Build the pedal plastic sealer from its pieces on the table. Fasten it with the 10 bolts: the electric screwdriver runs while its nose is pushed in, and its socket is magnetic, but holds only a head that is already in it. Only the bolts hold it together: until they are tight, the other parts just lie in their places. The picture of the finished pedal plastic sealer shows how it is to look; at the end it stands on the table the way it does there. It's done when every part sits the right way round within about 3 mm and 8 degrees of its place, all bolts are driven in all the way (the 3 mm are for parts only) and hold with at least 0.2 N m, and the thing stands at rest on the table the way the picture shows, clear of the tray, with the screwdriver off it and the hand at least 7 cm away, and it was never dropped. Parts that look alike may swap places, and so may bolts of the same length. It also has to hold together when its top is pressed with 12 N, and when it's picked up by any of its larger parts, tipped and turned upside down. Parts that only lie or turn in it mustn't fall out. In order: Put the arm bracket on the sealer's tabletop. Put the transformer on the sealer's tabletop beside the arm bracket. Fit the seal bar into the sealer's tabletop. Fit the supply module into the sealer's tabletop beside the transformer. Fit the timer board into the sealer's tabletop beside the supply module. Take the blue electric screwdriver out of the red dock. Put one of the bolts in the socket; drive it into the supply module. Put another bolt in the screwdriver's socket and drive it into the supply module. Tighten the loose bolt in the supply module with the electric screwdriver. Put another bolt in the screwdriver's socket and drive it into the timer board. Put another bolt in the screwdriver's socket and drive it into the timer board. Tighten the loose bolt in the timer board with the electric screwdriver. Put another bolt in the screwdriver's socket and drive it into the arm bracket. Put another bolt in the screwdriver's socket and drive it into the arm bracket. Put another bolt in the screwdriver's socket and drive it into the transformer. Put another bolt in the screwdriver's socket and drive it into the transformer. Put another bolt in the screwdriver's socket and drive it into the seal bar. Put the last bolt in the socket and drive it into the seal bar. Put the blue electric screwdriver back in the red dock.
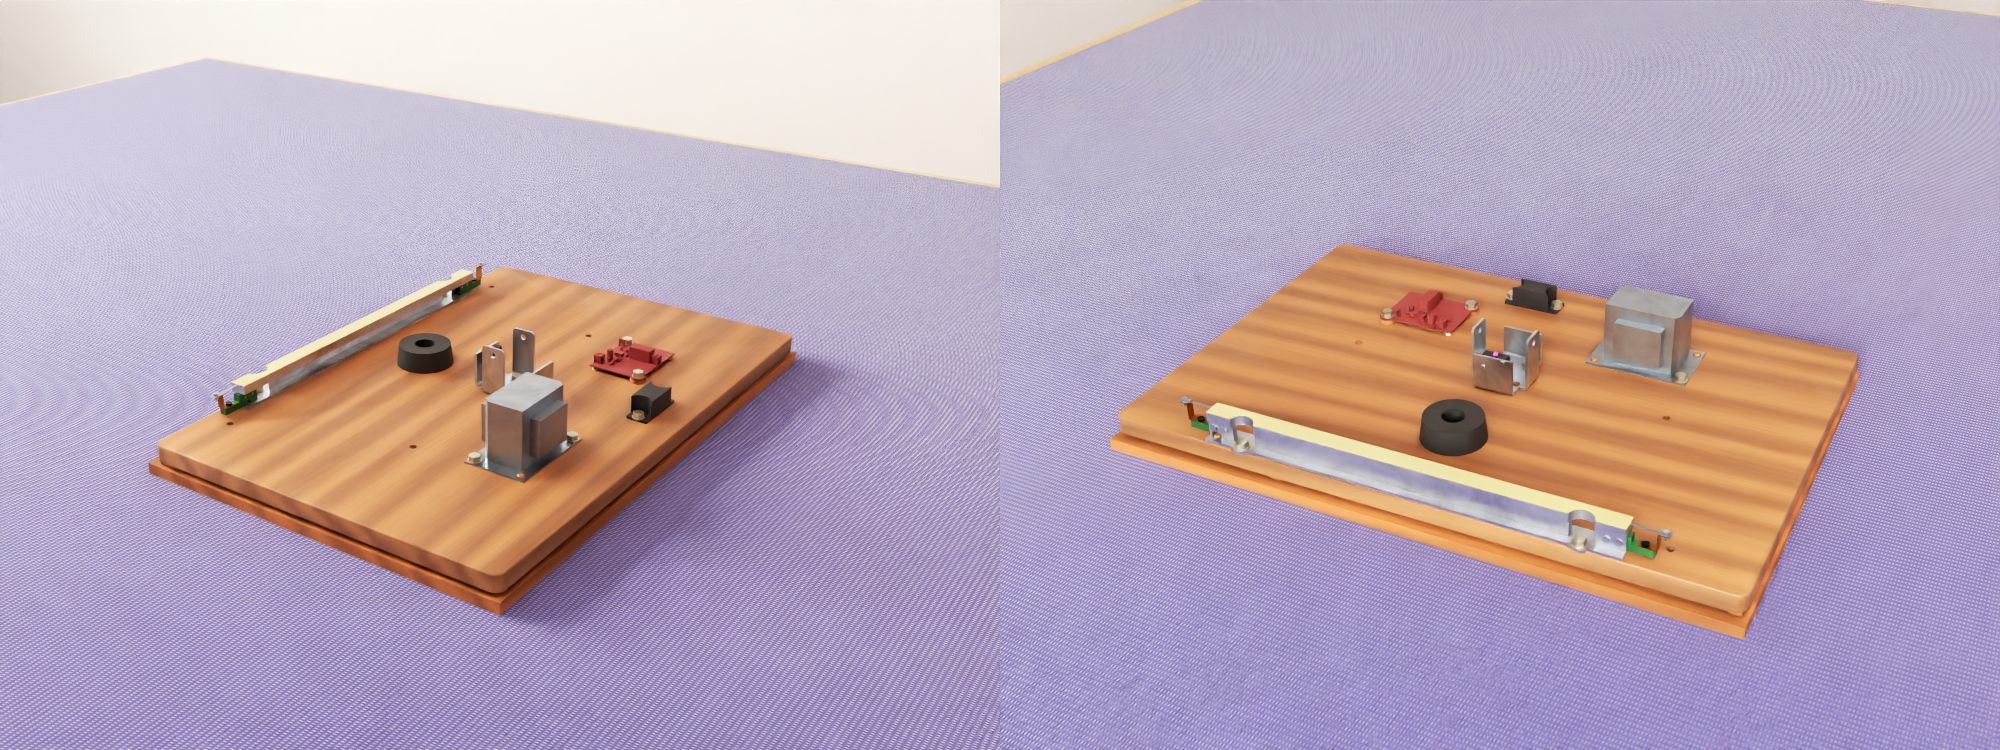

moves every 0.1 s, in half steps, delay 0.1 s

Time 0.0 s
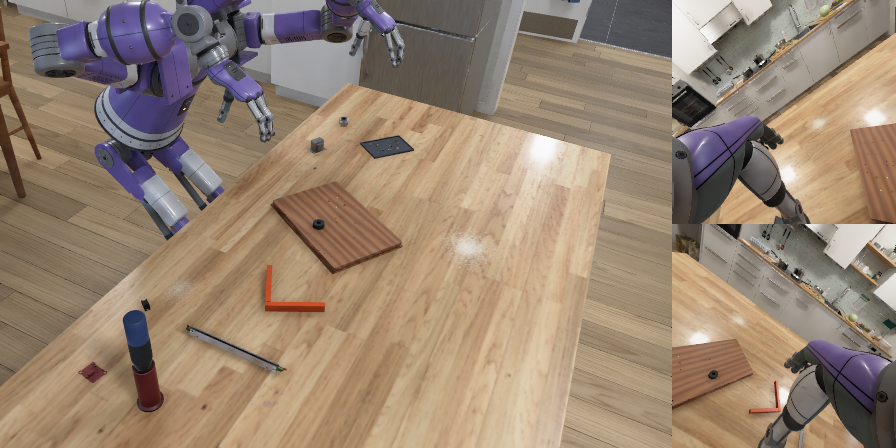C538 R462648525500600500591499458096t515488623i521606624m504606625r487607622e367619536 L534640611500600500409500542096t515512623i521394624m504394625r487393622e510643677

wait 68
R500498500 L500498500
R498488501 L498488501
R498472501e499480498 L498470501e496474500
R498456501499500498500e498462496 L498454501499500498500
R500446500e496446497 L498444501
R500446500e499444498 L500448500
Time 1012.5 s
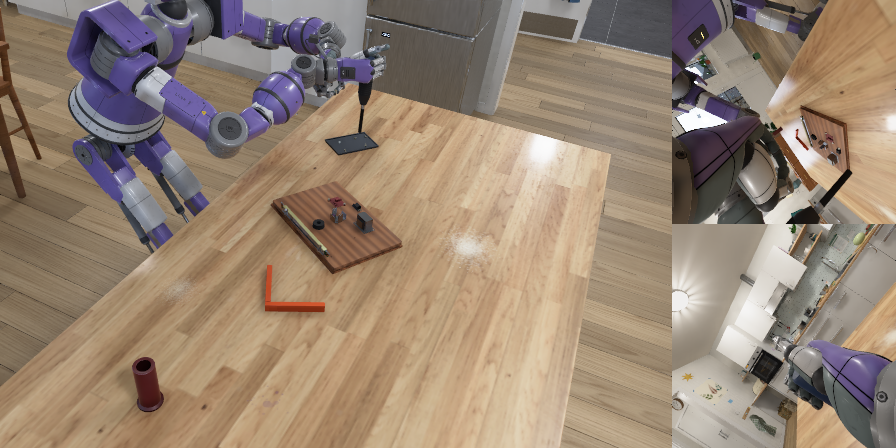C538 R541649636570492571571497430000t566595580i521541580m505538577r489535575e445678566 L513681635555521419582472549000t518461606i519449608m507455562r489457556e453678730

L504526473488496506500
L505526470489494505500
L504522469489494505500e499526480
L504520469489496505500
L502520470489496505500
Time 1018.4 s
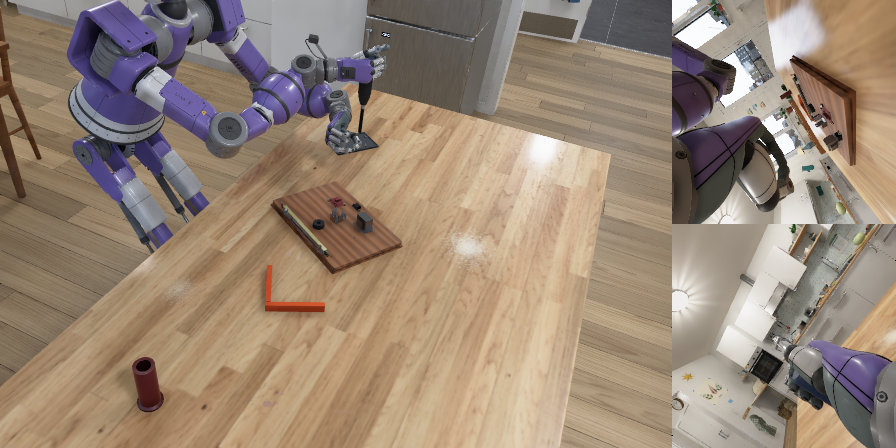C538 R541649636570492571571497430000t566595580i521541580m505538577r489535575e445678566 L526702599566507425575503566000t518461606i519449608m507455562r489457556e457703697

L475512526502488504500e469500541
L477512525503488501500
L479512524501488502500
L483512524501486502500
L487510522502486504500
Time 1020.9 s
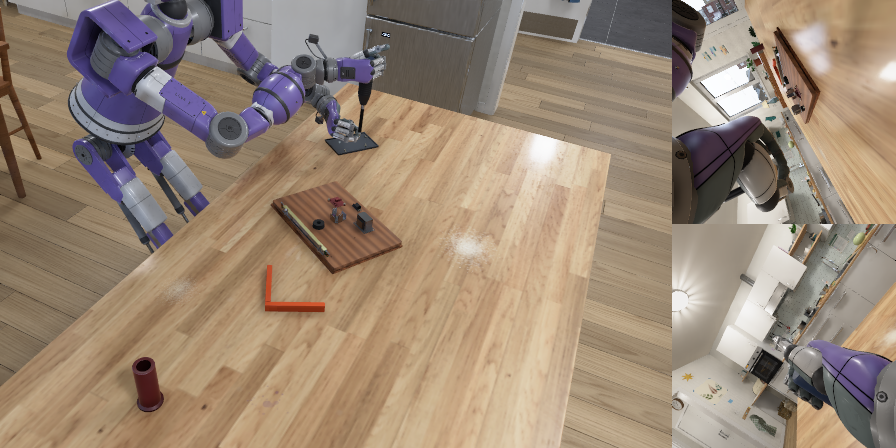C538 R541649636570492571571497430000t566595580i521541580m505538577r489535575e445678566 L533705623592519466534502594000t518461606i519449608m507455562r489457556e446699715

hold
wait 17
L504498500
L506496499
L506494499
L502494499
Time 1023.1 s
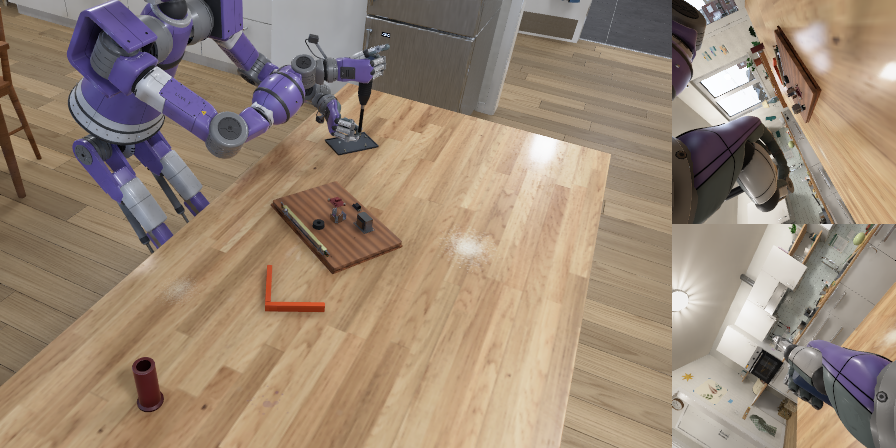C538 R541649636570492571571497430000t566595580i521541580m505538577r489535575e445678566 L533705623592519466534502594000t518461606i519449608m507455562r489457556e447699714

L501498502
hold
L499500503
hold
L498498501
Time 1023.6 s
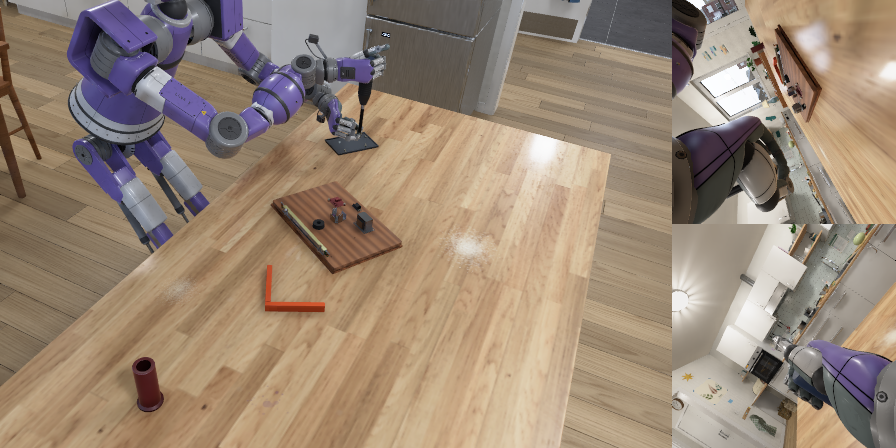C538 R541649636570492571571497430000t566595580i521541580m505538577r489535575e445678566 L534704623592519466534502594000t518461606i519449608m507455562r489457556e447699715

hold
L498498501
L497498499
hold
hold
L499500498500502500500
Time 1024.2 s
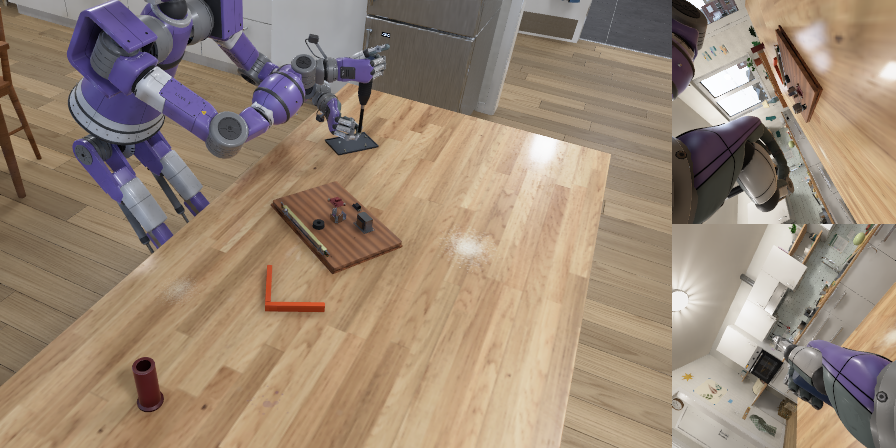C538 R541649636570492571571497430000t566595580i521541580m505538577r489535575e445678566 L533704623592519466534502594000t518461606i519449608m507455562r489457556e447699715

hold
L501500497
L502498499
L502498499
L503498501
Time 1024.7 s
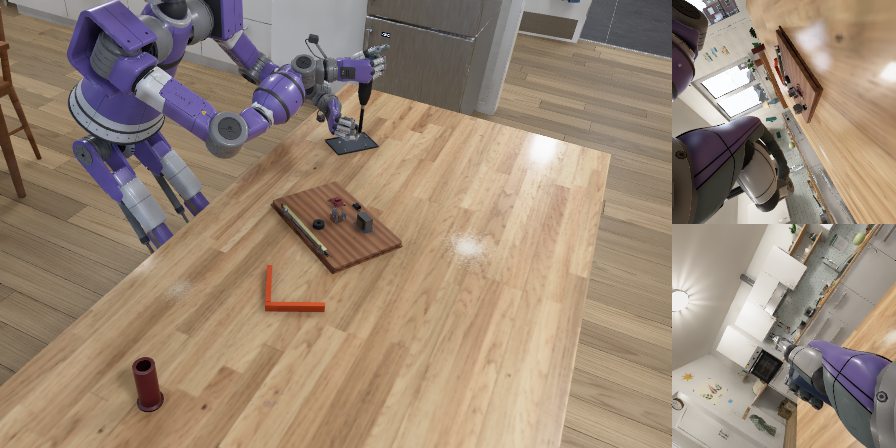C538 R541649636570492571571496430000t566595580i521541580m505538577r489535575e445678566 L533704623592519465535502594000t518461606i519449608m507455562r489457556e447698715

hold
L501498502
L501500502
hold
L499500503
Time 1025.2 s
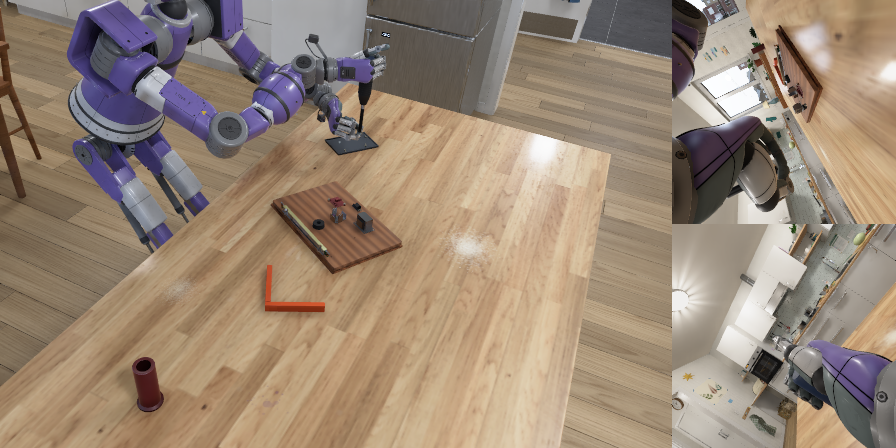C538 R541649636570493571571496430000t566595580i521541580m505538577r489535575e445678566 L534704623592519465535502594000t518461606i519449608m507455562r489457556e448698715

hold
L496498502
hold
hold
L497498499
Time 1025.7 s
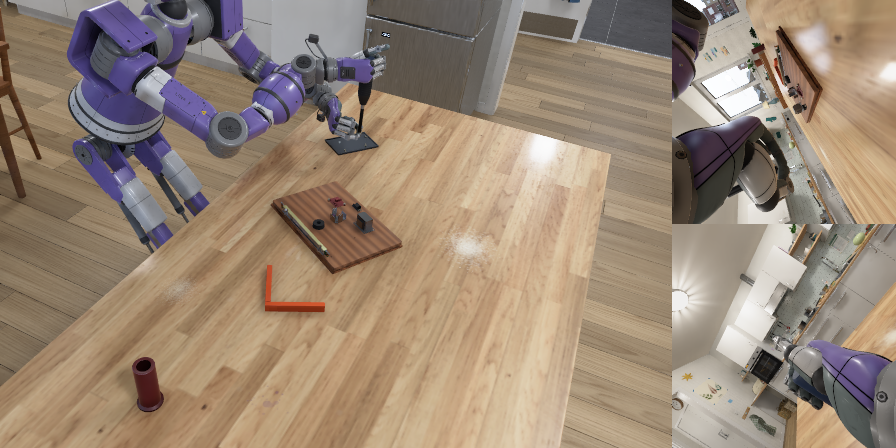C538 R541649636570493571571497430000t566595580i521541580m505538577r489535575e445678566 L533704623592519465535502594000t518461606i519449608m507455562r489457556e447698715

L499498498
hold
hold
L500500500
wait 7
L500500500t500495498i501505497
L499502498i501506496
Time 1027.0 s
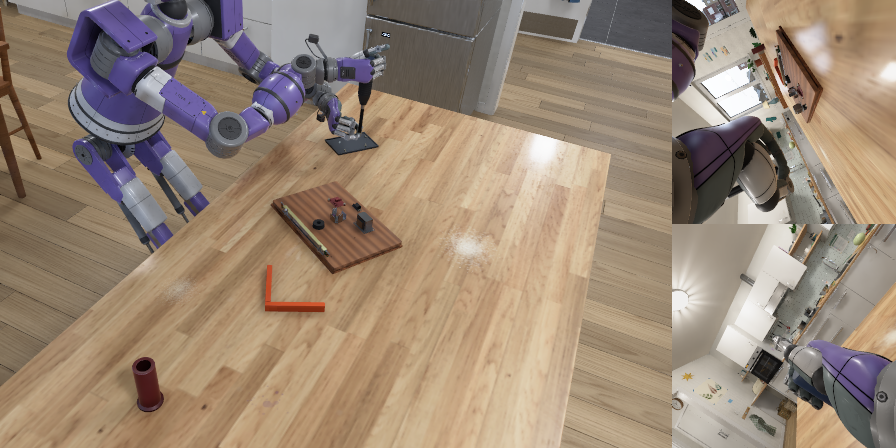C538 R541649636570493571571496430000t566595580i521541580m505538577r489535575e445678566 L533704623592519465535502594000t519461606i519449608m507455562r489457556e447698715

L499504498
hold
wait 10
Lt500495497
hold
hold
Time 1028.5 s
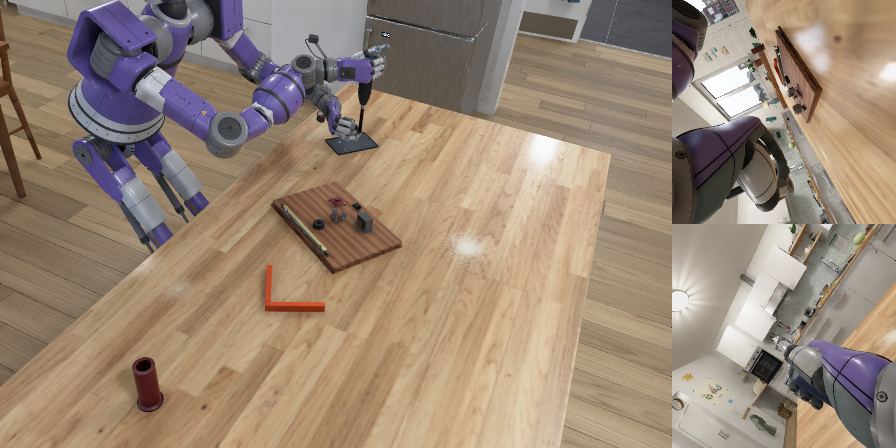C538 R541649636570492571571497430000t566595580i521541580m505538577r489535575e445678566 L533704623592519465535502594000t519461606i519449608m507455562r489457556e447698715

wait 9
L498500501
L499498503
L499496503
hold
L500498500
hold
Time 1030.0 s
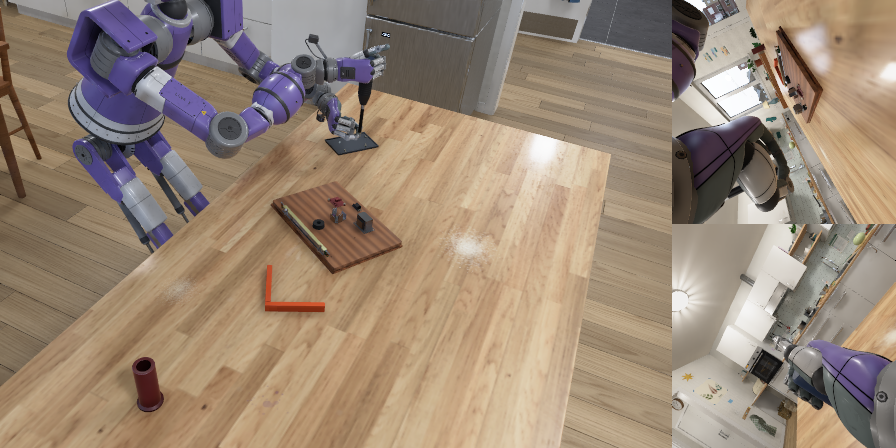C538 R541649636570492571571497430000t566595580i521541580m505538577r489535575e445678566 L533704623592519465535502594000t519461606i519449608m507455562r489457556e447698715

L500500500
L498502501
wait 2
L500498500
hold
L500496500
L500498500
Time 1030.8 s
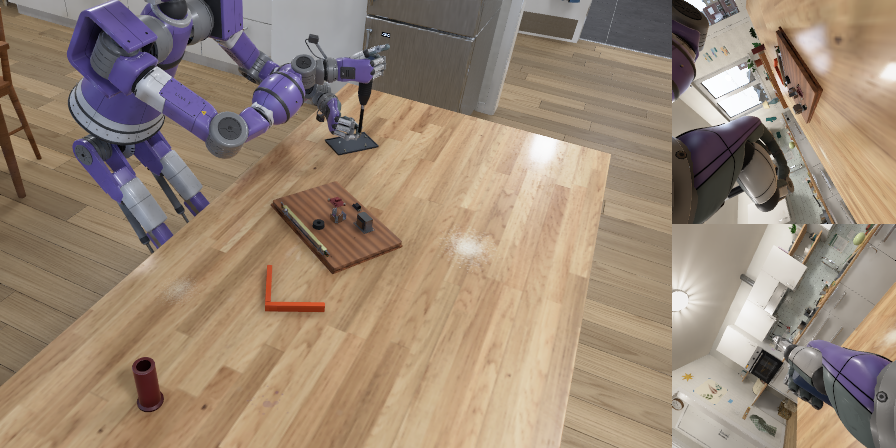C538 R541649636570492571571497430000t566595580i521541580m505538577r489535575e445678566 L533704623592519465535502594000t519461606i519449608m507455562r489457556e447698715

L502502499
L501504497
hold
hold
L498496501
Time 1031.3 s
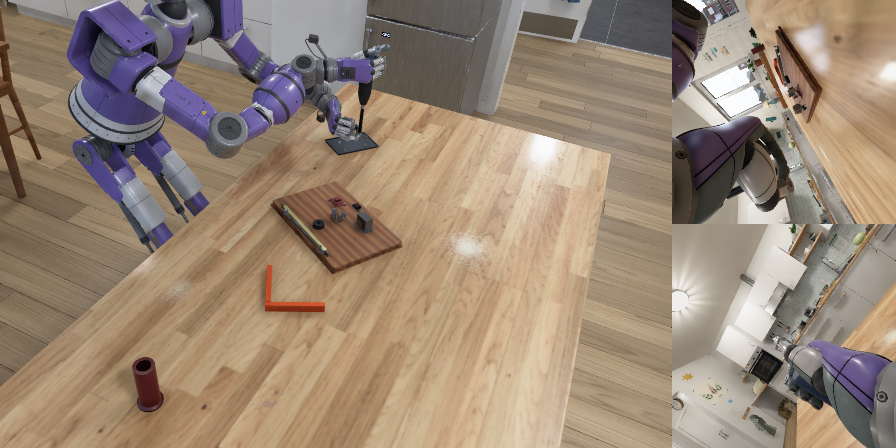C538 R541649636570492571571497430000t566595580i521541580m505538577r489535575e445678566 L533704623592519465535502594000t519461606i519449608m507455562r489457556e447698715

hold
hold
hold
L503500501
L503502501
hold
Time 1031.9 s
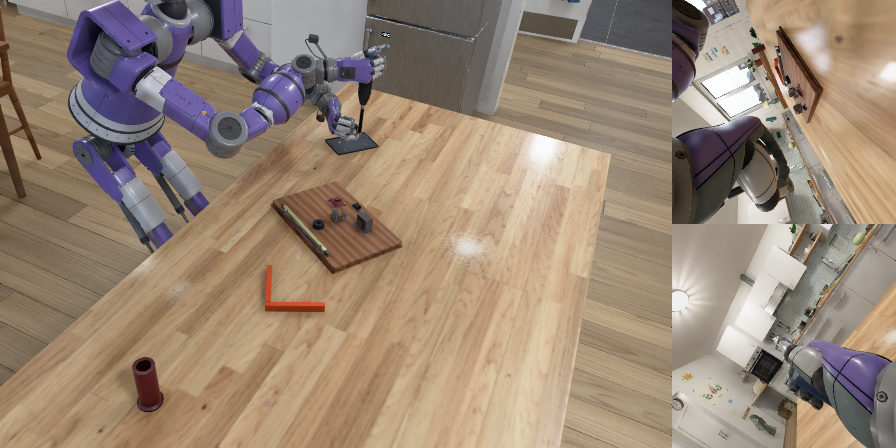C538 R541649636570492571571497430000t566595580i521541580m505538577r489535575e445678566 L533704623592519465535502594000t519461606i519449608m507455562r489457556e448698715

hold
L500498500
L500496500
hold
L499500498
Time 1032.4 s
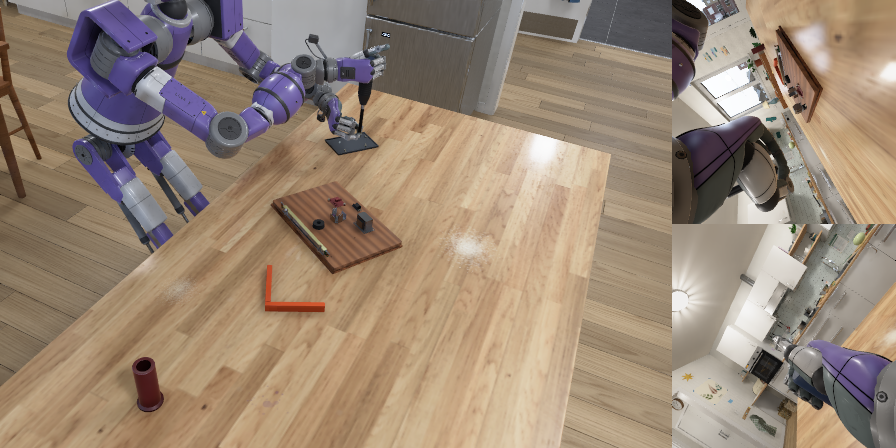C538 R541649636570492571571497430000t566595580i521541580m505538577r489535575e445678566 L534704623592519465535502594000t519461606i519449608m507455562r489457556e448698715

hold
L500500500
hold
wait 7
L497502499
L497504499
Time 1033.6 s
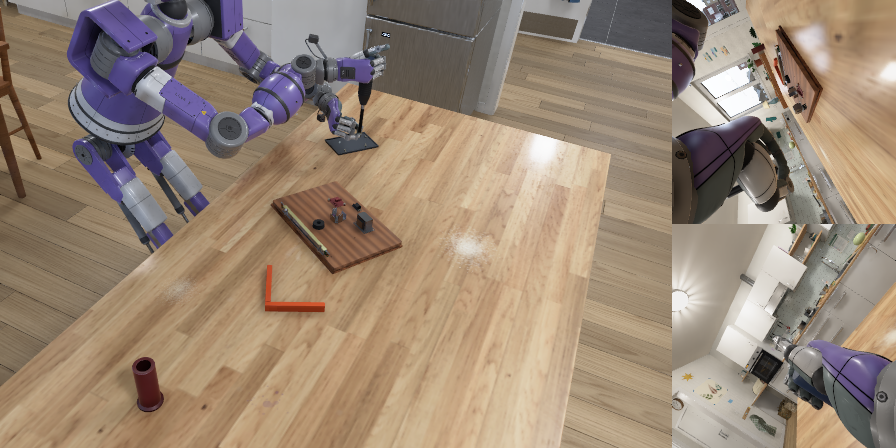C538 R541649636570492571571497430000t566595580i521541580m505538577r489535575e445678566 L534704623592519465535502594000t519461606i519449608m507455562r489457556e448698715

hold
L500500500
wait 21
L498500501500498500500
L498500496500492500500
L497500495500486500500
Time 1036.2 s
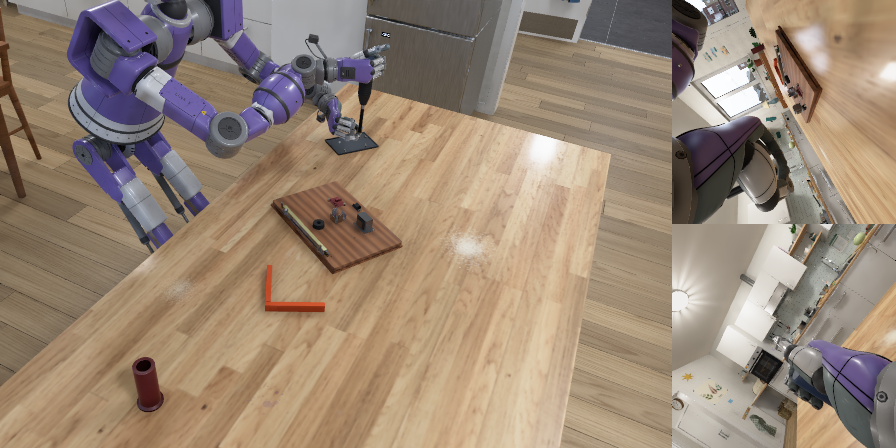C538 R541649636570492571571497430000t566595580i521541580m505538577r489535575e445678566 L533704623592519466534502594000t519461606i519449608m507455562r489457556e446700714

L500500496500488500500e479528472
L502498499
L503498501
L503500501
L501500502
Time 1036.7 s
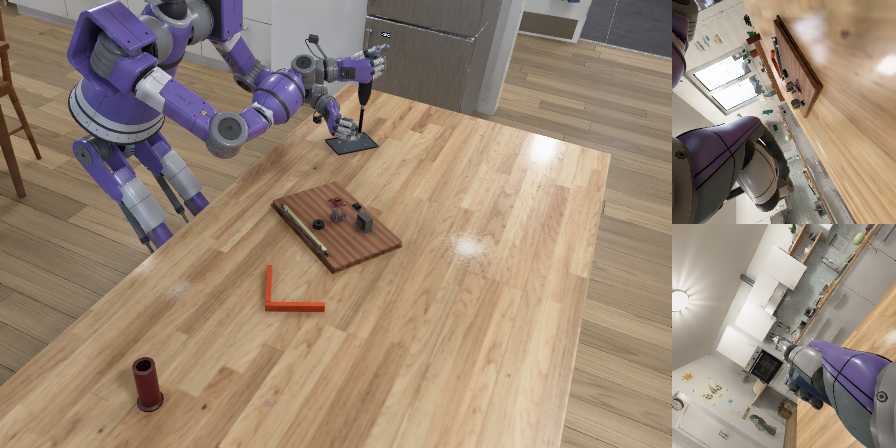C538 R541649636570492571571497430000t566595580i521541580m505538577r489535575e445678566 L534704623594519472528502596000t518461606i519449608m507455562r489457556e444703710

L499500503
L500500504
L499500503
L499500503t499495498
L496500502
